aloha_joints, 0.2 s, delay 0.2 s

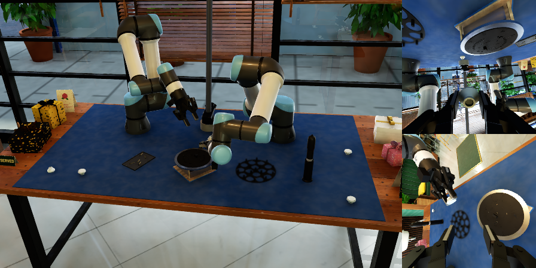R joints 30 -8 133 167 77 53, 394 -10 1019, 47 53 -71, -14 -75 -65, 52. L joints 9 41 65 39 65 3, 514 112 967, -89 -29 -36, 26 -96 11, 36. Camera 2000 385 1867, -85 -19 -49, -19 98 -4
[0.153, 0.707, 1.130, 0.683, 1.141, 0.058, 0.42, 0.523, -0.148, 2.319, 2.923, 1.343, 0.932, 0.61]

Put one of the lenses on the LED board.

[0.185, 0.812, 1.020, 0.338, 1.038, -0.051, 0.24, 0.583, -0.174, 2.364, 3.108, 1.471, 1.228, 0.61]
